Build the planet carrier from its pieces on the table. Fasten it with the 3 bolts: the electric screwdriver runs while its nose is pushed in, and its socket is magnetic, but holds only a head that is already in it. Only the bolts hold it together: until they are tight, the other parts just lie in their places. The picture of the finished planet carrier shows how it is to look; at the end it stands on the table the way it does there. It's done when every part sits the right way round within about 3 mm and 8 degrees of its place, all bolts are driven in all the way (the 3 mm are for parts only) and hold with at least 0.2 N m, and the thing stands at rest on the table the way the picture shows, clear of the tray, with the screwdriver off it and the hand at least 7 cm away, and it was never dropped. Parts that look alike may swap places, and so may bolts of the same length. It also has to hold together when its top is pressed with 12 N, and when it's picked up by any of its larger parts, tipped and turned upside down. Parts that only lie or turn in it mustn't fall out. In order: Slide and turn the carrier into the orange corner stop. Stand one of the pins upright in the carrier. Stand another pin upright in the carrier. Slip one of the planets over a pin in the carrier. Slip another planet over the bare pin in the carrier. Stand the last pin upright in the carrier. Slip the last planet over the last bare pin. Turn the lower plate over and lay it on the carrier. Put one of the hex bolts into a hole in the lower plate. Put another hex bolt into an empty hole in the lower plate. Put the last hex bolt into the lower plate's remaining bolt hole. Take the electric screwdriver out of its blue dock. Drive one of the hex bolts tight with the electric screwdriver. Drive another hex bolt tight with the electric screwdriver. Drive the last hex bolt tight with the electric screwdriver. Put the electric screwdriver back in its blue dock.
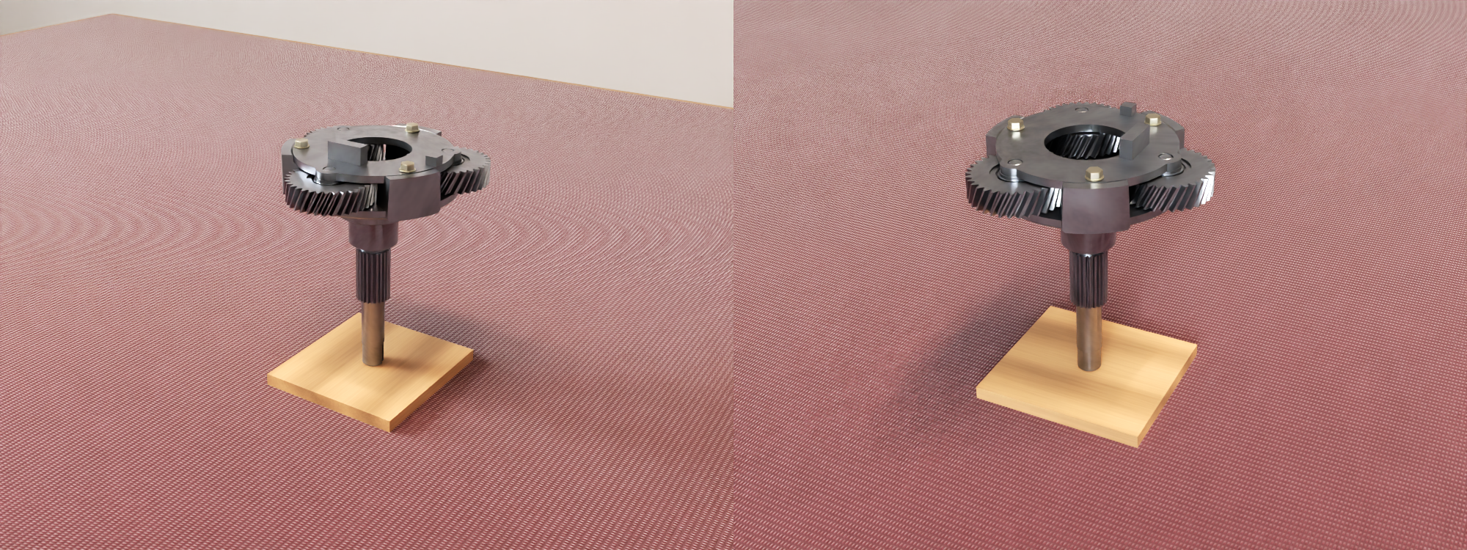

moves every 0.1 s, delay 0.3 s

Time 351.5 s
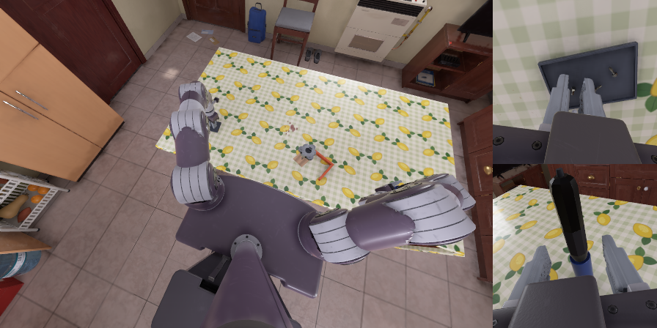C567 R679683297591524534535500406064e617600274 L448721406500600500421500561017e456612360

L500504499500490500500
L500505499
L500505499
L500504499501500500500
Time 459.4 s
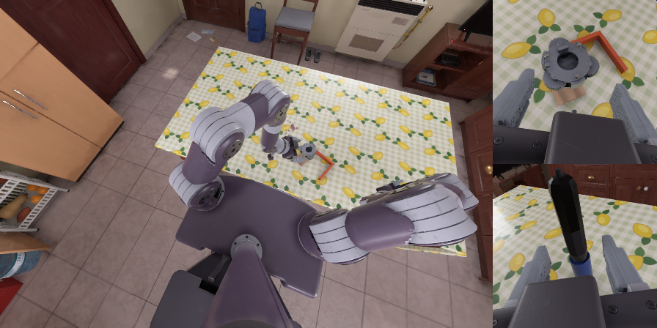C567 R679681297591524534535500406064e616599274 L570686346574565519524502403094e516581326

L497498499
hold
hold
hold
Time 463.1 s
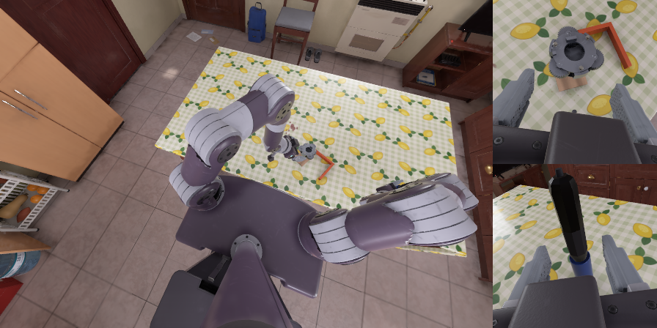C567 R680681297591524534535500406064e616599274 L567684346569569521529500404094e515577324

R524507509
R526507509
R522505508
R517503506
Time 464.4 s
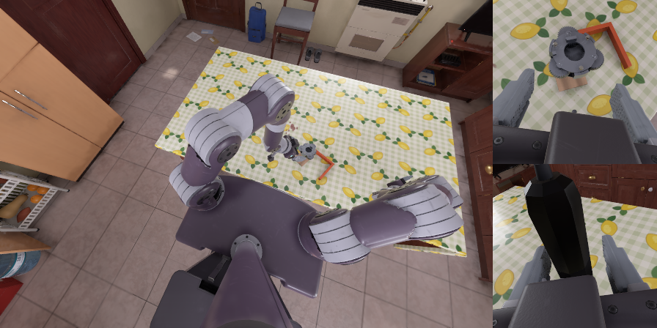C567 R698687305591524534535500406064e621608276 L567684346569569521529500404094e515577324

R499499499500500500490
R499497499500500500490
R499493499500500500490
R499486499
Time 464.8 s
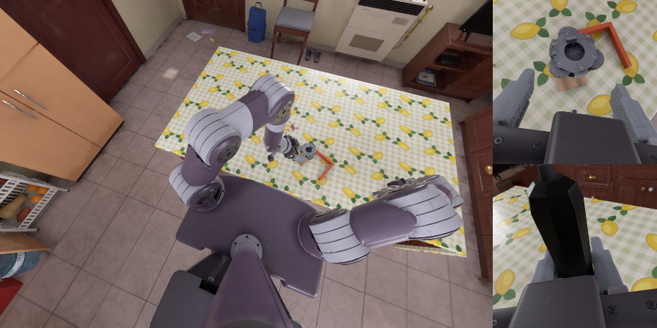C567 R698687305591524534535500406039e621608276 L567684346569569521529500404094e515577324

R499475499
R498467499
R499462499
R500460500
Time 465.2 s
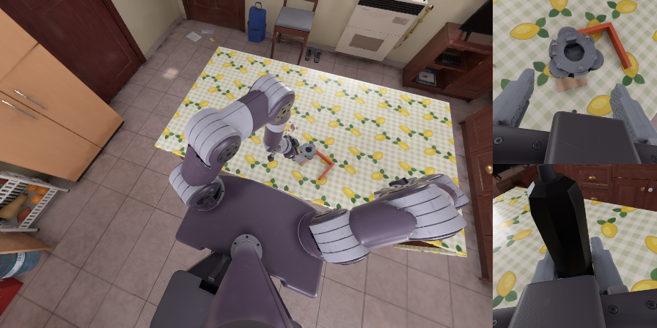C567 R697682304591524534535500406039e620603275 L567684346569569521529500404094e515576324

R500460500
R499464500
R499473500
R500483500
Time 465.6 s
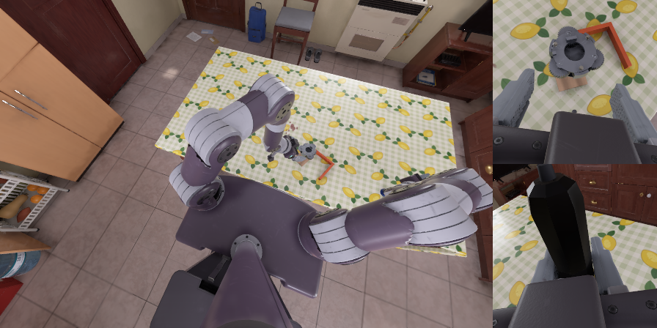C567 R698666304591524534535500406038e617589274 L567684346569569521529500404094e515577324

R500491500
R499496499
hold
hold
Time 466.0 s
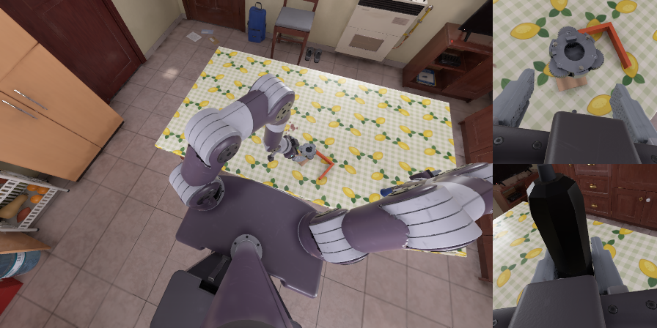C567 R698659305591524534535500406038e616583274 L567684346569569521529500404094e515577324

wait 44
R498496500
R497492500
R493490502500499500500
R486490507500496499500
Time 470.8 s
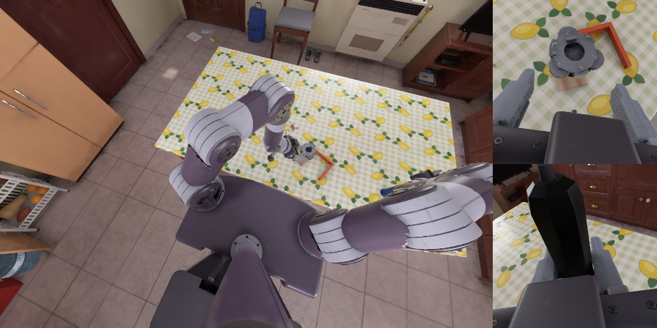C567 R698659305591524534535500406038e615582274 L567684346569569521529500404094e515577324

R477493512500493499500
R468495518500489500500
R460496524500485500500
R455496527501482500500
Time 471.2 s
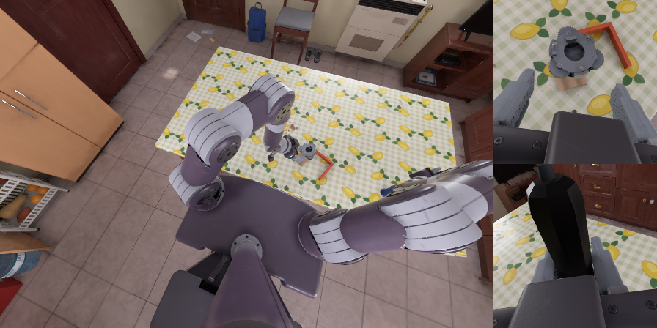C567 R692656307589524539540500408038e613579274 L567684346569569521529500404094e515577324

R451495529501479500500
R448495530500477500500
R448495530500476500500
R447495530501475500500
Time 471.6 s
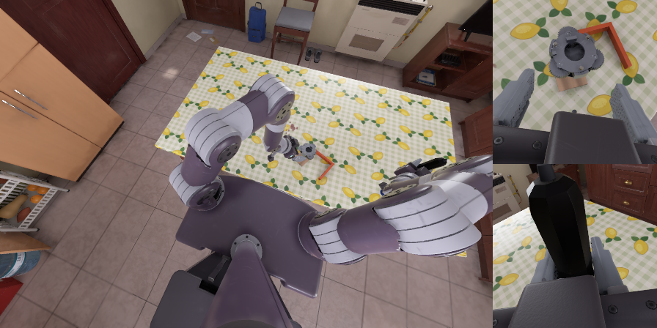C567 R674654319577524560561500421038e608575274 L567684346569569521529500404094e515577324

R447496529501474501500
R446496529500473500500
R446495528500473500500
R445495527501472500500
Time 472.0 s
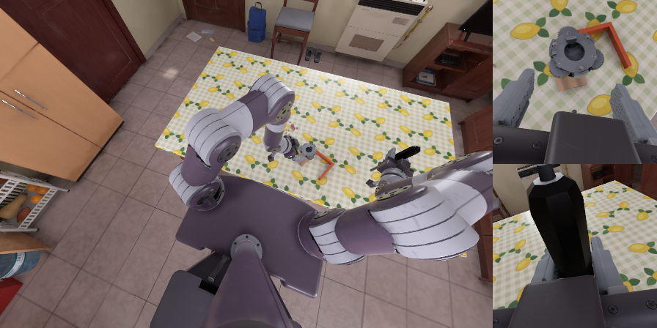C567 R651653332551524583585501447038e605572275 L567684346569569521529500404094e515577324

R445495526501472500500
R445496525500472500500
R445496525500472501500
R445496524500472501500
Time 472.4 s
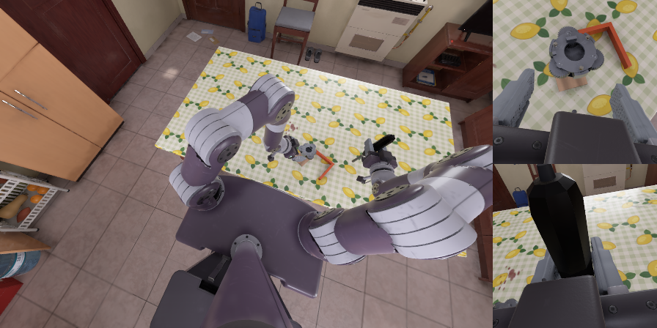C567 R628652344515523596599501484038e604571278 L567684346569569521529500404094e515577324

R446496523500472500500
R446495522500473500500
R446495521500474500500
R448496520500476500500
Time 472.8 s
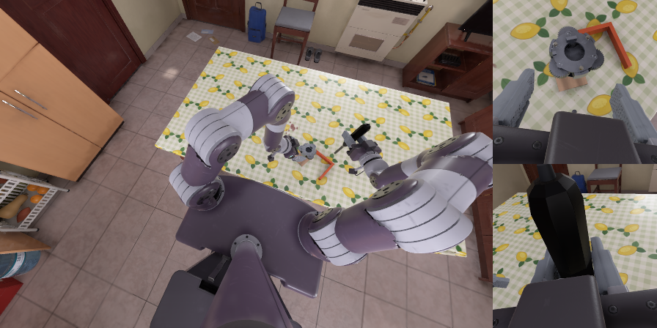C567 R605651354476524594597502524038e601571285 L567684346569569521529500404094e515577324

R452497519500479500500
R461500516500483500500
R471505510500488500500
R485508505
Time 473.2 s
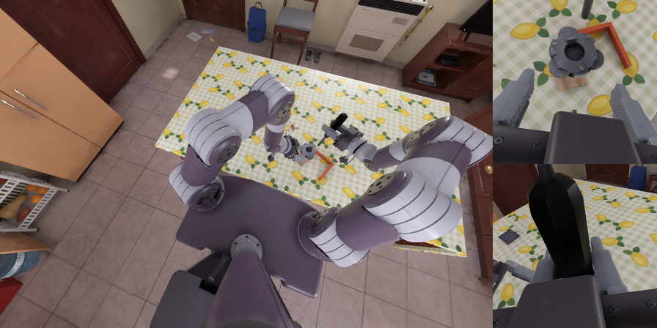C567 R583650363445524580583502556038e597573295 L568684345569569521529500404094e516577324

R494508501
R498504499
hold
hold
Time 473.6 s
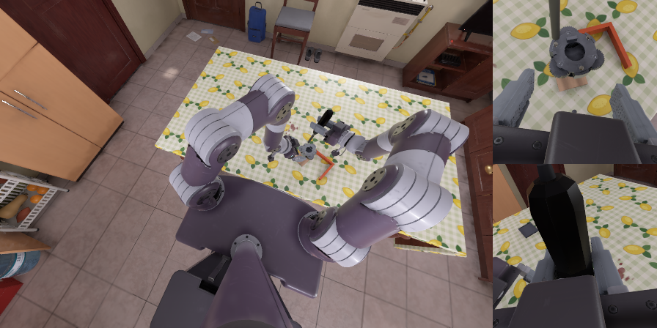C567 R575653366437524574576502565038e595576299 L568684345569569521529500404094e516576324

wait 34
R499500500 L500499501500501499500
R498502501 L501501503501503498500
R497504501499499499500 L504504506501509496500
R498505500 L508506509501515493500
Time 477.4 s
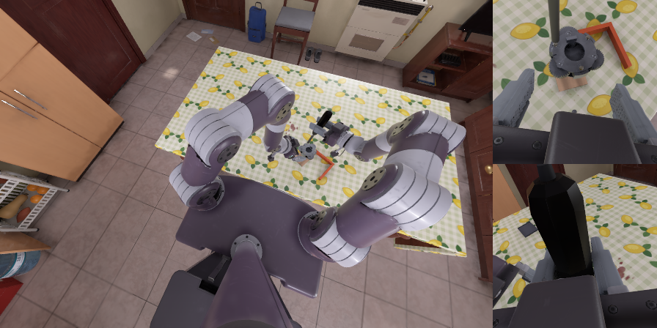C567 R575654366437524574576502565038e595577300 L568684345569569521529500404094e516577324

R498503500 L510508511501521491500
L511509511500527489500
L512509508499529489500
R499499499 L513510505499527489500
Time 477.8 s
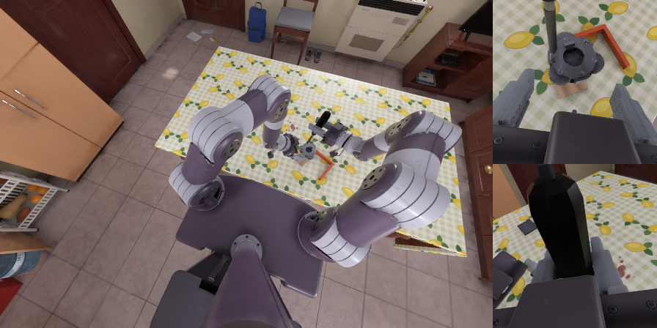C567 R575656367436525573576502565038e595579301 L571687349577563510512500401094e513584333

L513511503499520492500
L514510500499510496500
L513507498
L511505496
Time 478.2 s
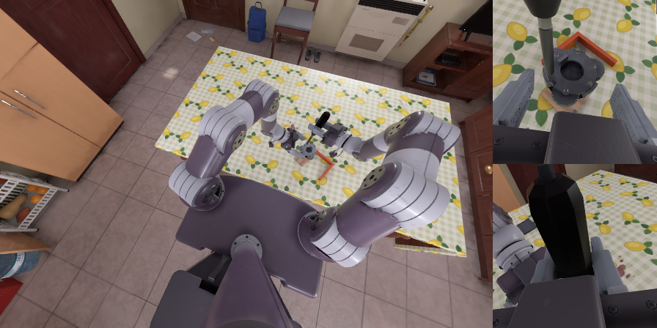C567 R575656366437525573576502565038e595579300 L577691351583551477473501404094e512600343

L507503496
hold
hold
hold
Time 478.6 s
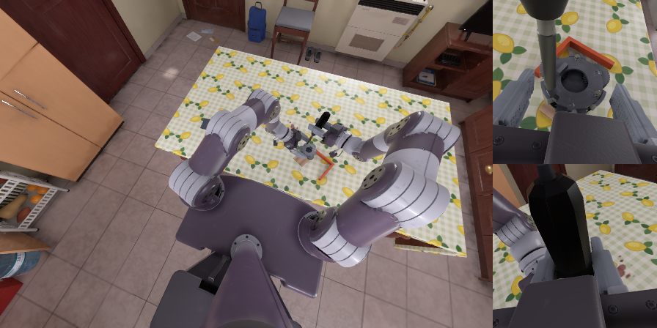C567 R575656366436525573576502565038e595579301 L582695351582549472468500405094e514605342

hold
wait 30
L499499500500500500492
hold
L499499499500500500492
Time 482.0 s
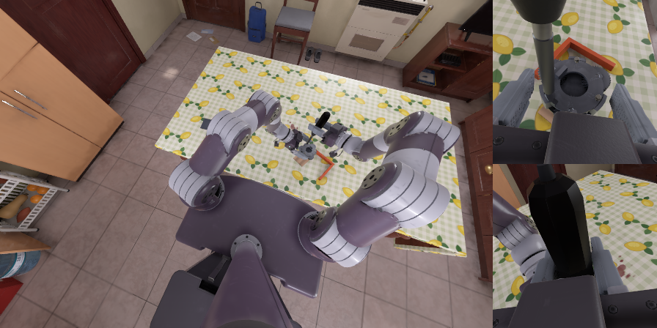C567 R575656366436525573576502565038e595579300 L583695351583549472468501405094e514605342

hold
L499499499500500500492
hold
hold
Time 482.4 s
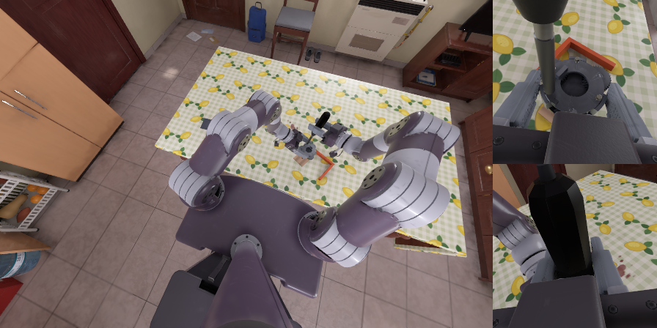C567 R575656366436525573576502565038e595579301 L583695351582549472468500405080e514605342

hold
hold
hold
hold
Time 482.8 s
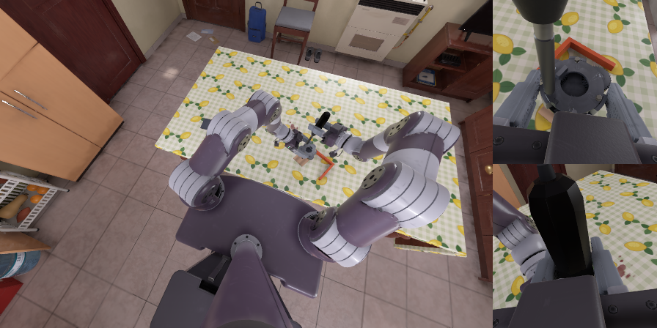C567 R575656366436525573576502565038e595579301 L583695351582549472468500405080e514605342

hold
hold
hold
hold
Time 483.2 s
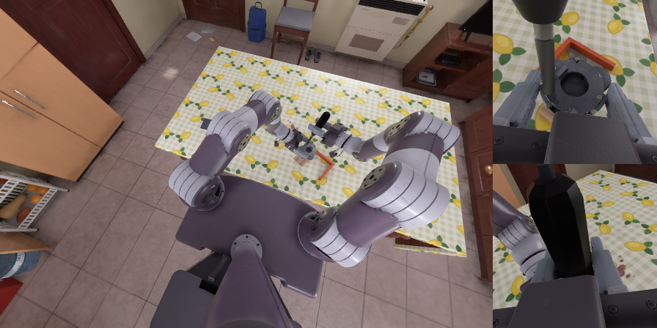C567 R575656366436525573576502565038e595579301 L583695351582549472468500405080e514605342

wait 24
R501500499
R502502499
hold
hold
hold
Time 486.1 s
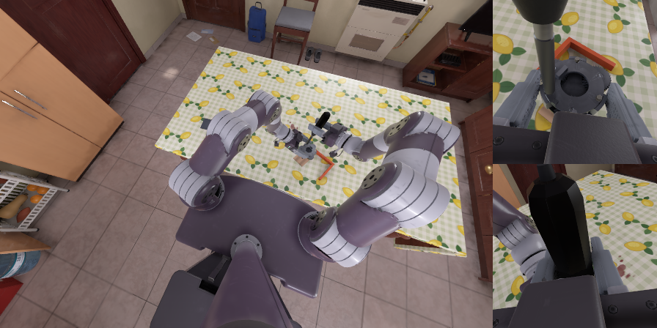C567 R575657366436525573576502565038e596580301 L583695351582549472468500405080e514605342

hold
hold
hold
hold
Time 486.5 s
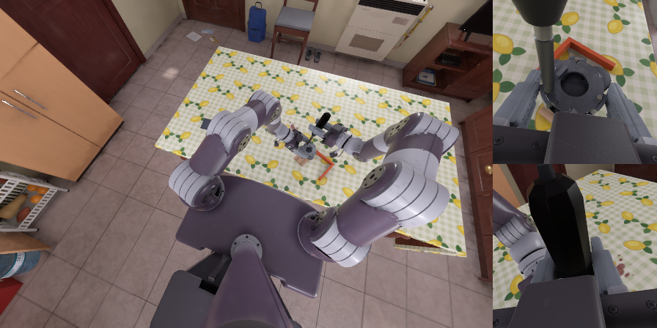C567 R576657366436525573576502565038e596580301 L583695351582549472468500405080e514605342

hold
hold
hold
hold
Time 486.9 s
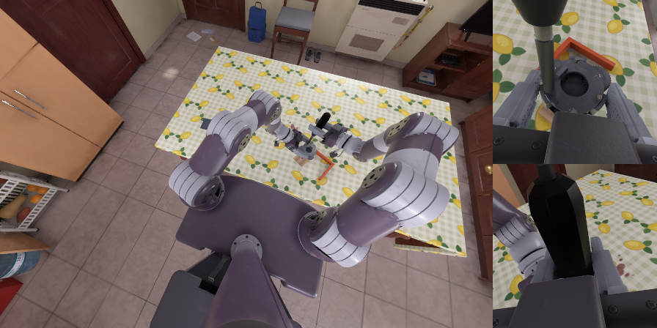C567 R576657366436525573576502565038e596580301 L583695351582549472468500405080e514605342

hold
hold
hold
hold
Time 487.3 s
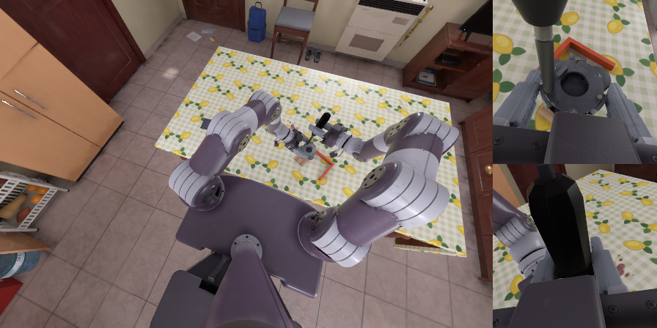C567 R576657366436525573576502565038e596580301 L583695351582549472468500405080e514605342

hold
hold
hold
hold
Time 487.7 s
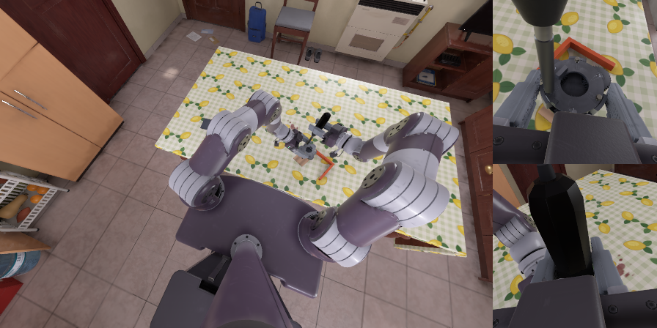C567 R576657366436525573576502565038e596580301 L583695351582549472468500405080e514605342

hold
hold
hold
hold
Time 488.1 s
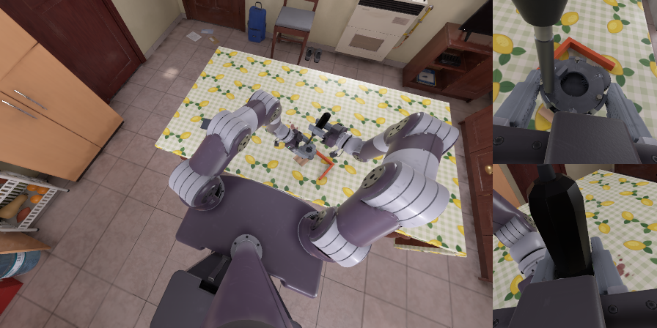C567 R576657366436525573576502565038e596580301 L583695351582549472468500405080e514605342

hold
hold
hold
hold
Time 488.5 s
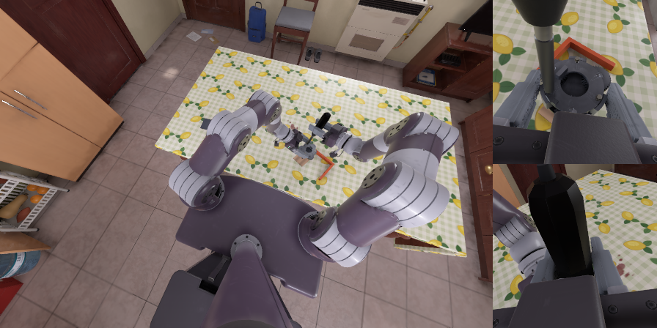C567 R576657366436525573576502565038e596580301 L583695351582549472468500405080e514605342

R499500499
R499502500
R499503500
R499504499
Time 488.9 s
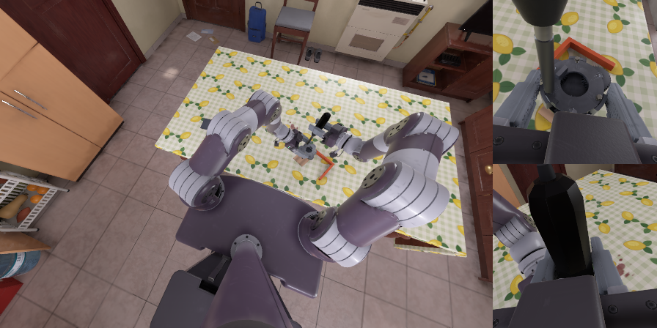C567 R576657366436525573576502565038e596580301 L583695351582549472468500405080e514605342

R498504498
R499502499
hold
R499502499
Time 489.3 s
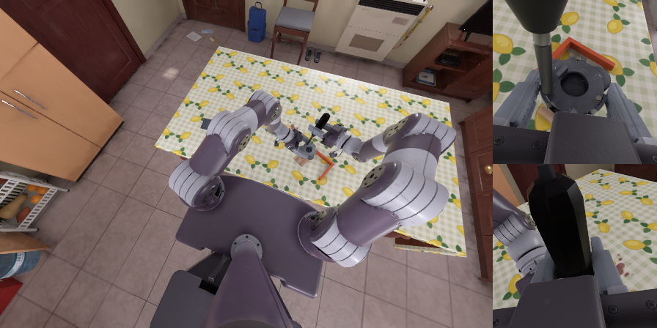C567 R576659367436525573576502565038e596581301 L583695351582549472468500405080e514605342

hold
R499503499
hold
hold
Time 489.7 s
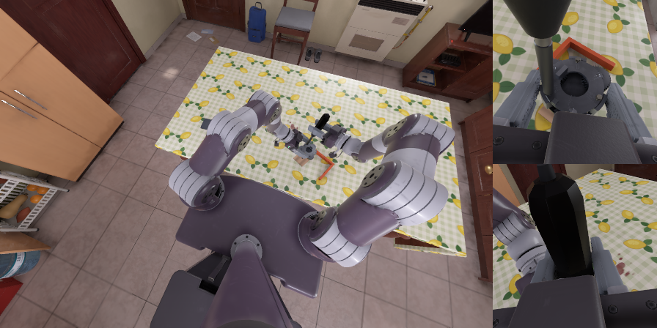C567 R576659367436525573576502565038e597582301 L583695351582549472468500405080e514605342

hold
R499503499
hold
hold
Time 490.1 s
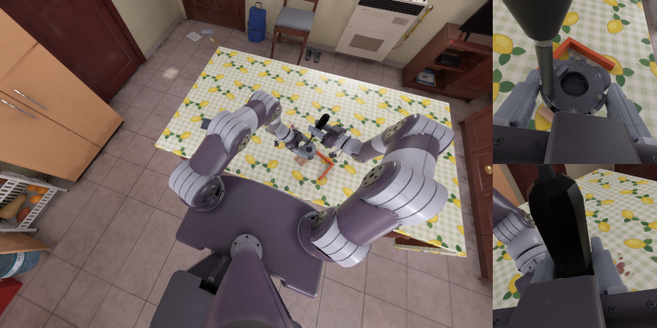C567 R576660367436525573576502565038e597582302 L583695351582549472468500405080e514605343

hold
R498503499
hold
R499503499
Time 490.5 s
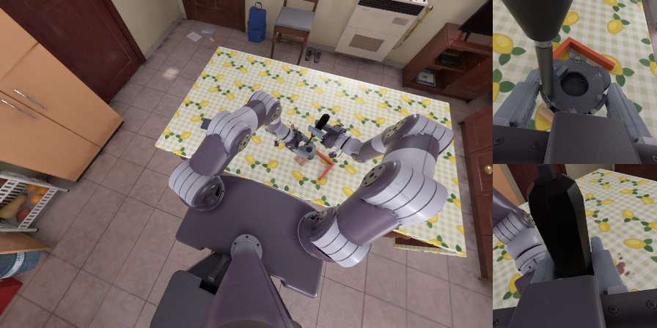C567 R576660367436525573576502565038e597582302 L583695351582549472468500405080e515605343

R499503499
hold
hold
R499503499
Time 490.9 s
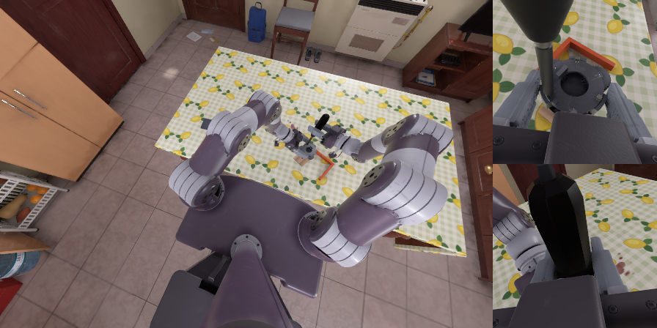C567 R576660367436525573576502565038e597582302 L583695351582549472468500405080e515605343

hold
hold
R498504499
hold
